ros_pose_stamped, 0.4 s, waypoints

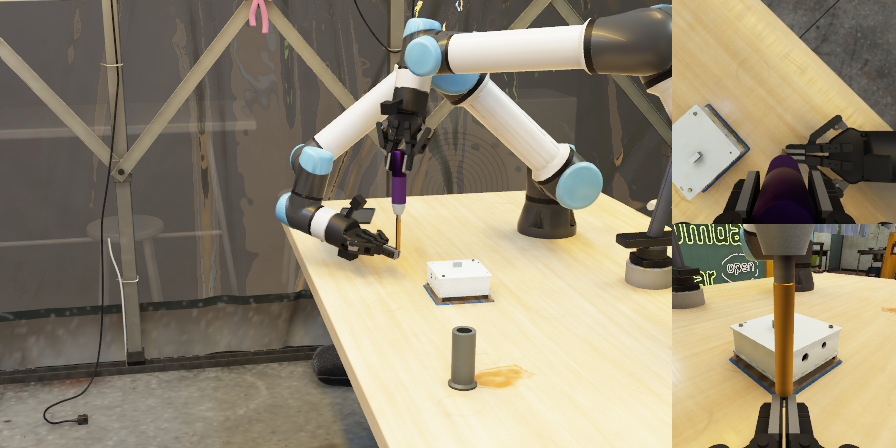R 546 -136 63, -69 69 -20, 71 71 0, 1. L 528 -119 268, 22 21 -95, 71 -70 1, 32. Camera 979 1712 656, -16 -95 -27, -99 17 -1
right_pose: {position: {x: 0.5461, y: -0.1362, z: 0.0634}, orientation: {x: -0.294, y: -0.716, z: -0.243, w: 0.585}}
right_gripper: {position: 0.0015}
left_pose: {position: {x: 0.5283, y: -0.1187, z: 0.2680}, orientation: {x: -0.912, y: -0.381, z: -0.143, w: 0.053}}
left_gripper: {position: 0.0315}

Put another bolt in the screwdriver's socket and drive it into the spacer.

right_pose: {position: {x: 0.5460, y: -0.1361, z: 0.0642}, orientation: {x: -0.295, y: -0.715, z: -0.243, w: 0.586}}
right_gripper: {position: 0.0001}
left_pose: {position: {x: 0.5284, y: -0.1187, z: 0.2640}, orientation: {x: -0.912, y: -0.381, z: -0.141, w: 0.053}}
left_gripper: {position: 0.0218}
